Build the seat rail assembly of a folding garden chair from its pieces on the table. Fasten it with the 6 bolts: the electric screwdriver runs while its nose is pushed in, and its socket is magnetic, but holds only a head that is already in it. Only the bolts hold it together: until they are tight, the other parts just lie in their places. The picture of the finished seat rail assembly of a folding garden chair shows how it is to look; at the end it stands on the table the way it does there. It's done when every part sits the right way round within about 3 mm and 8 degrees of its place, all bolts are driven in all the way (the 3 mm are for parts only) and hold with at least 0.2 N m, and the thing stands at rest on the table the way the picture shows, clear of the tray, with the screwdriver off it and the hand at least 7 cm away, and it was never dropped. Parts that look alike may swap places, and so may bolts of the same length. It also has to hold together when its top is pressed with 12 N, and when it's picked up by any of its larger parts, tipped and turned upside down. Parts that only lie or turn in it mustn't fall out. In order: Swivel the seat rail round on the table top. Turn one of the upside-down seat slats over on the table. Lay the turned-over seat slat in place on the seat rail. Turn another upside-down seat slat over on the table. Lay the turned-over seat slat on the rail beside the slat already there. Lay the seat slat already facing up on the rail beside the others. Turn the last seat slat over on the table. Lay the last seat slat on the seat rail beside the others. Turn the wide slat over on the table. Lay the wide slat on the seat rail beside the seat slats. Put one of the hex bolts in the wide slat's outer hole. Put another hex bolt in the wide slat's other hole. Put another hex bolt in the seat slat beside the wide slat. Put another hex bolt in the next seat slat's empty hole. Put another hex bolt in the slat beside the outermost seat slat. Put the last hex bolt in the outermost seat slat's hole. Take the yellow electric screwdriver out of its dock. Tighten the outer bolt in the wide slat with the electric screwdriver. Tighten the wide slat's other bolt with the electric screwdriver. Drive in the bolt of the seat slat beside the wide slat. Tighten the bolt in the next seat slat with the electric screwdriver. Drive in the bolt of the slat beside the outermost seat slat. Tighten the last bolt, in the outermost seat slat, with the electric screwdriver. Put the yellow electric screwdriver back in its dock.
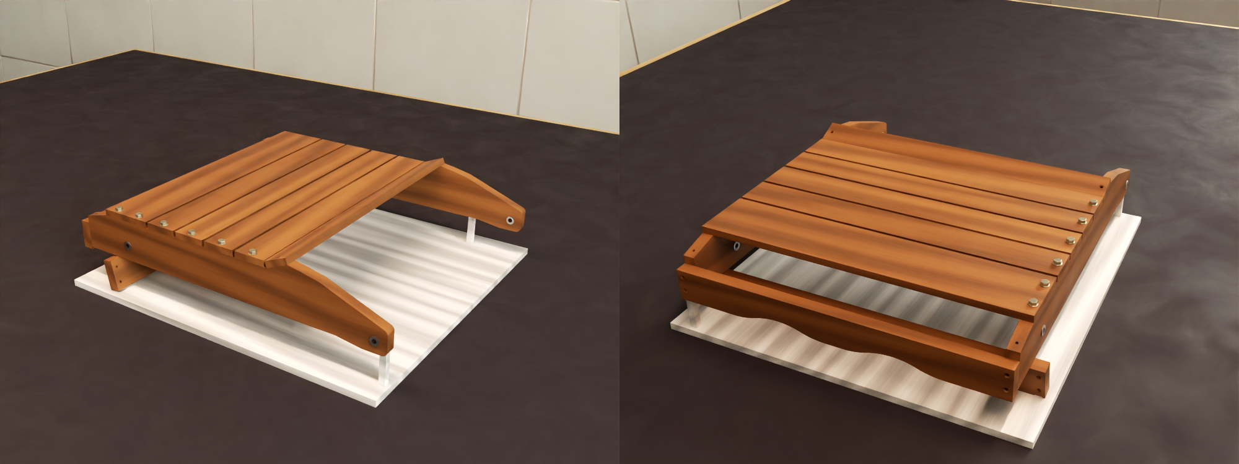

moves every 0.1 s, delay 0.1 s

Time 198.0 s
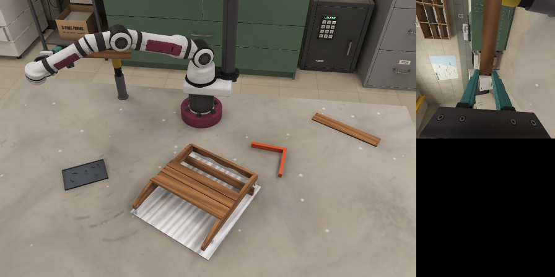C544 R361682554493526596488596473028

R499489491513495532500
R499492490511492531500
R498496488509489531500
R498498486507486531500
R498501484505483529500
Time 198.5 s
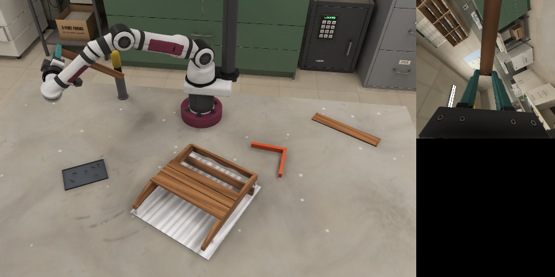C544 R362678549476496597437576488028

R498503482502481528500
R498505480499479527500
R499507478496477525500
R500508477494475523500
R501510477491474521500
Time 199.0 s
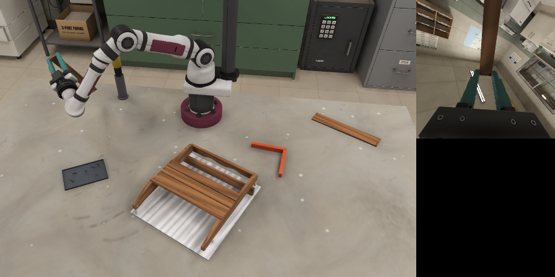C544 R362681540450476583416537460028

R504513475488473518500
R508515473487474516500
R519518470490481511500
R530520468494490505500
R537522468497496502500
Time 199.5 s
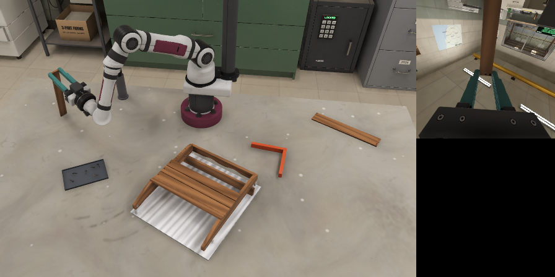C544 R366689526425470559437501422028

R539524469497500499500
R535525471492501491500
R531525475486501483500
R528526479481501476500
R526527481478501472500
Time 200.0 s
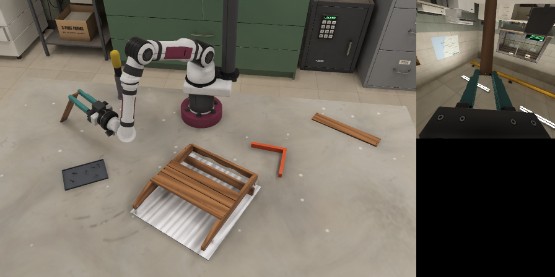C544 R385701511421485559440499420029

R524529483477501471500
R522531483477502470500
R521533485477502470500
R520535485476501470500
R519536486476501470500
